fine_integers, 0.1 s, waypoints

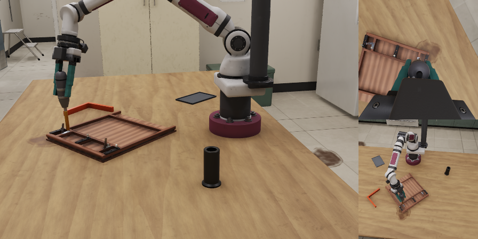R 547 -22 913, 19 26 -95, 81 -59 1, 35. Camera 360 1285 1254, -13 -94 -33, -99 14 -2
54671,-2229,91322,-26415,-13510,-4403,3519

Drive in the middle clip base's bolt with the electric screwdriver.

54589,-2267,91314,-27260,-11800,-4773,56
